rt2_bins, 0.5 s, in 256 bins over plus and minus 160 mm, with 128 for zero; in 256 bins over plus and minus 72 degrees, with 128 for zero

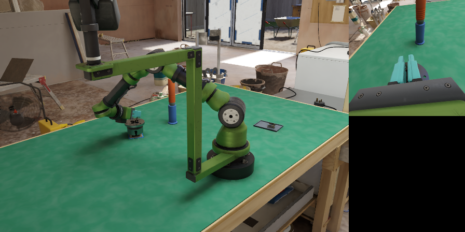R 480 60 99, 22 -90 -39, -97 -25 4, 11. Camera -605 806 596, 69 -62 -37, -67 -74 -3

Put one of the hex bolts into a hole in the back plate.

0 129 125 126 128 128 128 255
